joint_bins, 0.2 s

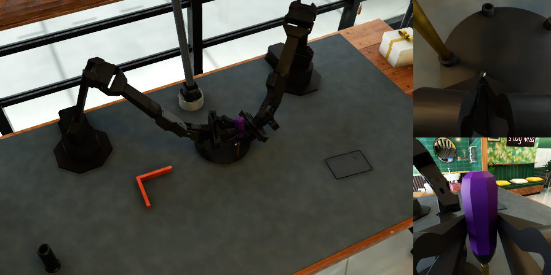R joints 56 20 112 155 38 17, 342 36 163, 33 94 -12, 94 -33 1, 30. L joints 50 18 117 61 26 91, 295 66 21, 2 -61 -79, -100 -4 0, 2. Camera 1222 -504 1310, -59 28 -76, 43 90 0

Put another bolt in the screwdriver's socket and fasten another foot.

128 120 126 124 122 133 75 128 128 128 128 128 128 0
